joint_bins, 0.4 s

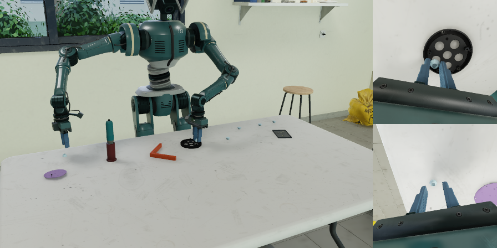R joints -2 80 -30 71 -87 56 -116, 302 -614 827, 1 4 -100, 99 15 2, 34. L joints 55 13 -90 76 -122 75 -10, 429 22 797, 0 0 -100, -97 -23 0, 21. Torso joints 491. Base. Camera 1935 -759 1491, -85 40 -34, 43 90 1

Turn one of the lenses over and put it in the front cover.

144 110 118 106 115 128 123 79 128 128 128 128 128 128 128 44 128 128 128 128
